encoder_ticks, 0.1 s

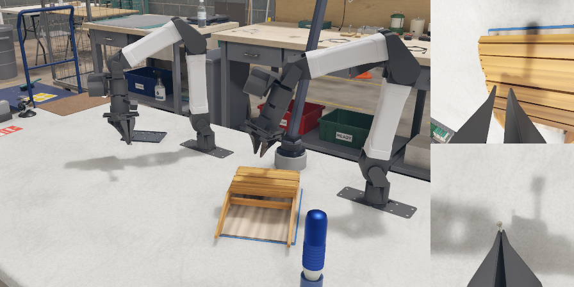R joints -39 2 115 62 75 64, 313 -400 85, 19 19 -96, 96 -24 14, 1. L joints 58 -8 114 51 95 65, 208 23 123, 29 -28 -92, -10 94 -32, 16. Camera 1151 657 618, -71 -59 -38, -64 77 -2
1600,2065,3356,2756,2896,2773,1,2703,1953,3343,2633,3132,2787,16

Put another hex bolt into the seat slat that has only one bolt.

1687,2057,3354,2764,2865,2775,0,2717,1958,3344,2537,3152,2827,16
